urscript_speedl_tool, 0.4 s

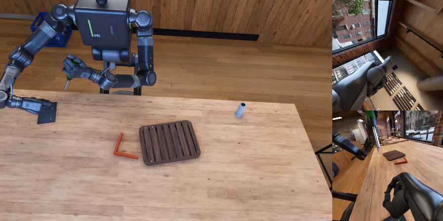R -576 987 785, 35 68 64, 90 -5 -44, 0, tips 18 40 105, 19 53 107, 7 45 63, -10 43 56, -22 42 51. L -411 680 816, -71 -49 51, 35 39 85, 0, tips 66 -94 79, 22 -38 73, 5 -35 71, -11 -29 64, -28 -40 73. Base. Camera 1881, 4 79 61, 100 -6 0

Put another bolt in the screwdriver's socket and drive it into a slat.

speedl(in_tool([0.039, 0.048, -0.015, -0.23, 0.40, 0.35]), a=5) # right
rq_move(255) # right
set_thumb([0.000, 0.000, 0.000]) # right
set_index([0.000, 0.000, 0.000]) # right
set_middle([0.000, 0.000, 0.000]) # right
set_ring([0.000, 0.000, 0.000]) # right
set_little([0.000, 0.000, 0.000]) # right
speedl(in_tool([0.000, 0.000, 0.000, 0.00, 0.00, 0.00]), a=5) # left
rq_move(255) # left
set_thumb([0.000, 0.000, 0.000]) # left
set_index([0.000, 0.000, 0.000]) # left
set_middle([0.000, 0.000, 0.000]) # left
set_ring([0.000, 0.000, 0.000]) # left
set_little([0.000, 0.000, 0.000]) # left
set_base([0.000, 0.000, 0.000])
